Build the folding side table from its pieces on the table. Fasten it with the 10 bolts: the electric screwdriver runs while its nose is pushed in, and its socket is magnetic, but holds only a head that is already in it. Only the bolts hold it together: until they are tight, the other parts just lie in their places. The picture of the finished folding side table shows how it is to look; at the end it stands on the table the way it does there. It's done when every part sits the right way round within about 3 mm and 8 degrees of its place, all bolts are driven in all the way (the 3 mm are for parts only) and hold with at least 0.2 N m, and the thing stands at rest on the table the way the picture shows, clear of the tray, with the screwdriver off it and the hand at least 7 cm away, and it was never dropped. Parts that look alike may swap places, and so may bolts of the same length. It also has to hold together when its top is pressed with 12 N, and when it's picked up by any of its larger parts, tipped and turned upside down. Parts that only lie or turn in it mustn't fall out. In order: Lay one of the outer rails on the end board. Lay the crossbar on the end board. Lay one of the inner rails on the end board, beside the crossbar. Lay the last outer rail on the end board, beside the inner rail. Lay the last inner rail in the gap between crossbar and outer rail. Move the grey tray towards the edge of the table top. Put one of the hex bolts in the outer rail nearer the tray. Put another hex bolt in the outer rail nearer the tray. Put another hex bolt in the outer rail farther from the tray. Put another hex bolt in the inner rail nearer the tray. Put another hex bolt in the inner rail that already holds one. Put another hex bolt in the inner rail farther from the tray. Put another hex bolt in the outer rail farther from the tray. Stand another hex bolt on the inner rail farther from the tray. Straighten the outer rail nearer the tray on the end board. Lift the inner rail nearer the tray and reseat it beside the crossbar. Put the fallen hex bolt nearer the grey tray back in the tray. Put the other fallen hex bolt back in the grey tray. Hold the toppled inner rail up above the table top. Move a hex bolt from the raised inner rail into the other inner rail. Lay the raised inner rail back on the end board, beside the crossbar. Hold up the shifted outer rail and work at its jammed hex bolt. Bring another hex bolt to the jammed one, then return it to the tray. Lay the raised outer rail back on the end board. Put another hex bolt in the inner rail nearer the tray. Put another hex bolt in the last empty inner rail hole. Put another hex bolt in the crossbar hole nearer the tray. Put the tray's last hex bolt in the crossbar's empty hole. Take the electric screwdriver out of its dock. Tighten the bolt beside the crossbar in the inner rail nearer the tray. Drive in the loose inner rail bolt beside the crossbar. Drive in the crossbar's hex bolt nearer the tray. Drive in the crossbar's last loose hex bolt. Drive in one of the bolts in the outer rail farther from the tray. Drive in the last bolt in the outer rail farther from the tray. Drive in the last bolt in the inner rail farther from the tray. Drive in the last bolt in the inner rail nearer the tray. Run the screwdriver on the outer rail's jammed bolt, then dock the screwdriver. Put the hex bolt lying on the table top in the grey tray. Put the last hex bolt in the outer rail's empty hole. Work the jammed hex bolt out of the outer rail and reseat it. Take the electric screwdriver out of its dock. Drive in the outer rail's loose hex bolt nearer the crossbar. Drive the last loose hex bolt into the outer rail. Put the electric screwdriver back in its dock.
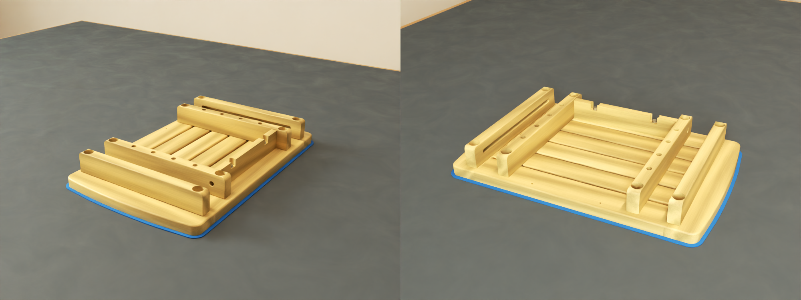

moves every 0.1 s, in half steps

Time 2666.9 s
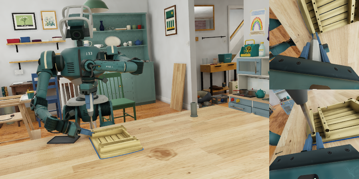C509 R438604555585543531534501406013e352568601 L437567555493600502479500402030e501522598

hold
hold
hold
hold
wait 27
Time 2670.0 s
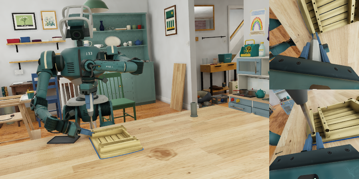C509 R438604555585543531534501406013e352568601 L437567555493600502479500402030e501522598

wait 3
L499500502
L499504502
L499506502
L499504502
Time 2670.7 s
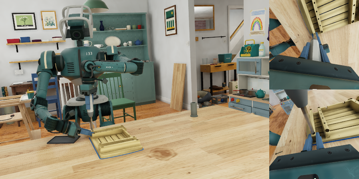C509 R438604555585543531534501406013e352568601 L437568555493600502480500402030e501523598

L499504502
L499504502
L500502500
L500500500
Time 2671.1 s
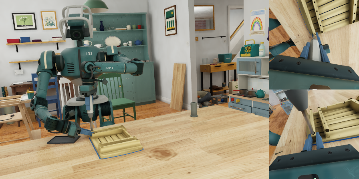C509 R438604555585543531534501406013e352568601 L437569555493600502479500402030e501523598

L500500500
L500500500
L500500500
hold
L500502500
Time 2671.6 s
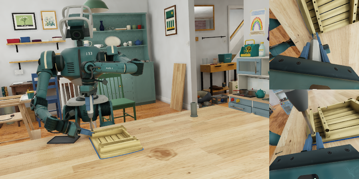C509 R438604555585543531534501406013e352568601 L437569555493600502479500402030e501523598

hold
R500500500 L500498500
hold
hold
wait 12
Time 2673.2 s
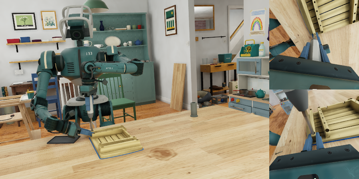C509 R438604555585543531534501406013e352569601 L437569555493600502479500402030e501523598

hold
hold
hold
hold
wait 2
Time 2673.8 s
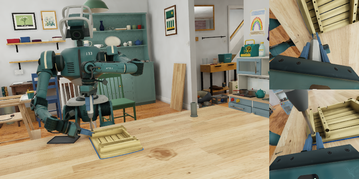C509 R438604555585543531534501406013e352569601 L437569555493600502479500402030e501523598

hold
hold
hold
hold
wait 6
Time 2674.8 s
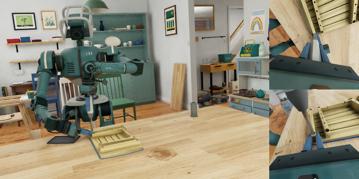C509 R438604555585543531534501406013e352569601 L437569555493600502479500402030e501523598

hold
hold
hold
hold
hold
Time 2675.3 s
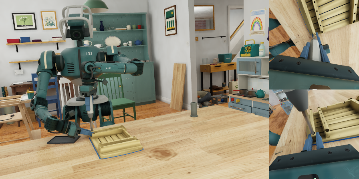C509 R438604555585543531534501406013e352569601 L437569555493600502479500402030e501523598

hold
hold
hold
hold
hold
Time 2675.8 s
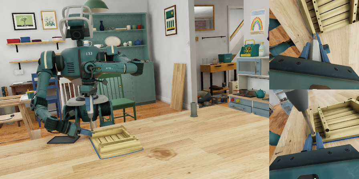C509 R438604555585543531534501406013e352569601 L437569555493600502479500402030e501523598

hold
hold
hold
hold
hold
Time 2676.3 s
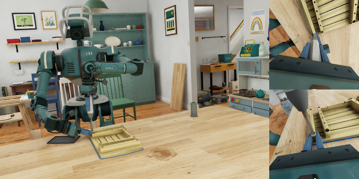C509 R438604555585543531534501406013e352569601 L437569555493600502479500402030e501523598

hold
hold
hold
hold
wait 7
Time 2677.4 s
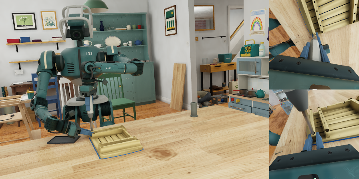C509 R438604555585543531534501406013e352569601 L437569555493600502479500402030e501523598

hold
hold
hold
hold
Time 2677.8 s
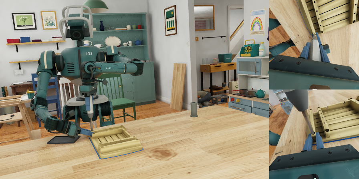C509 R438604555585543531534501406013e352569601 L437569555493600502479500402030e501523598

hold
hold
hold
hold
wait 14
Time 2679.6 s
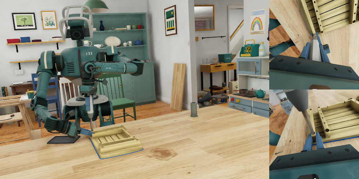C509 R438604555585543531534501406013e352569601 L437569555493600502479500402030e501523598

hold
hold
hold
hold
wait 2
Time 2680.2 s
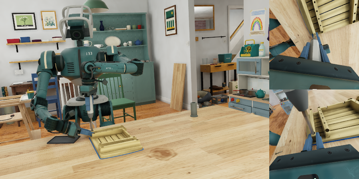C509 R438604555585543531534501406013e352569601 L437569555493600502479500402030e501523598

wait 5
L501500498
L500500500
L500502503
L501502506
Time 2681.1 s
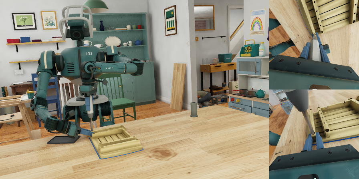C509 R438604555585543531534501406013e352569601 L437570555493600501479500402030e501523598

hold
L502502504500500500500
hold
L501502506
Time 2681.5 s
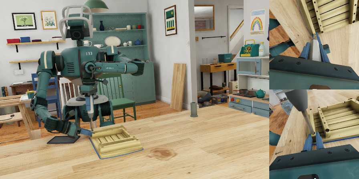C509 R438604556585543531534501406013e352569601 L437570556493600500480499402030e502524599

hold
hold
hold
hold
hold
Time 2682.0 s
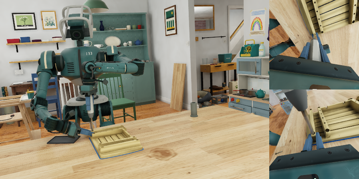C509 R438604556585543531534501406013e352569601 L437570556493600500480498402030e503524599

hold
hold
hold
hold
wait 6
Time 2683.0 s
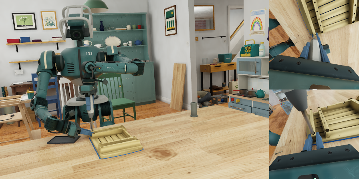C509 R438604556585543531534501406013e352569601 L437570556493600500480498402030e503524599

hold
hold
hold
hold
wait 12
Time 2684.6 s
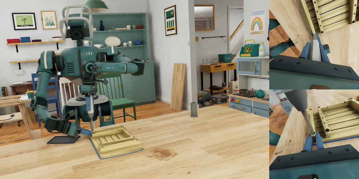C509 R438604556585543531534501406013e352569601 L437570556493600500480498402030e503524599

hold
hold
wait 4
L499504504
L501506506
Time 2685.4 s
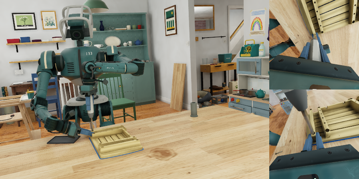C509 R438604556585543531534501406013e352569601 L437570556493600499480498402030e503524599

hold
L502508504
hold
L502510504
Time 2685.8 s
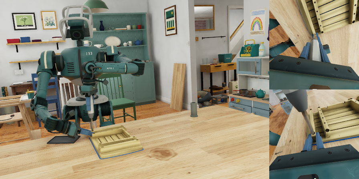C509 R438604556585543531534501406013e352569601 L438570556492600499480498402030e503524599

hold
L500510503
L500510503
hold
